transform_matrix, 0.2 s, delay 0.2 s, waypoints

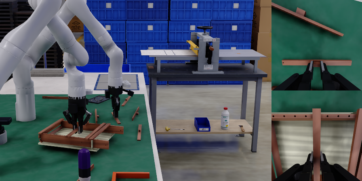R 368 -21 73, 0 0 -100, 95 -31 0, 14. L 521 336 33, 0 0 -100, 21 -98 0, 17. Camera 585 -1731 669, 2 97 -24, 100 -2 0
right matrix: 0.305 0.952 -0.003 0.368 0.952 -0.305 -0.003 -0.021 -0.004 -0.002 -1.000 0.073; gripper: 0.014
left matrix: 0.978 0.209 0.002 0.521 0.209 -0.978 0.000 0.336 0.002 0.000 -1.000 0.033; gripper: 0.017

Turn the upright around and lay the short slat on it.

right matrix: 0.450 0.893 -0.004 0.369 0.893 -0.450 -0.003 -0.018 -0.004 -0.002 -1.000 0.075; gripper: 0.000
left matrix: 0.978 0.210 0.003 0.522 0.210 -0.978 0.000 0.336 0.002 0.001 -1.000 0.033; gripper: 0.012
